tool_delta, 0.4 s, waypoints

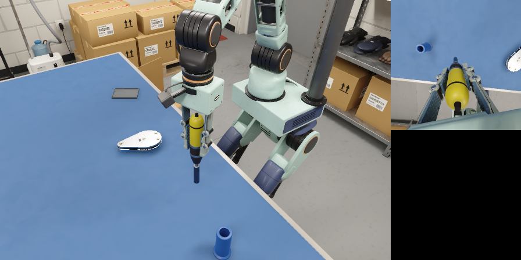R 7 491 535, 0 100 0, -82 -1 57, 33. Camera 752, 1 64 77, 100 -1 0

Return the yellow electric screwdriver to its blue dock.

R548409488501501553467
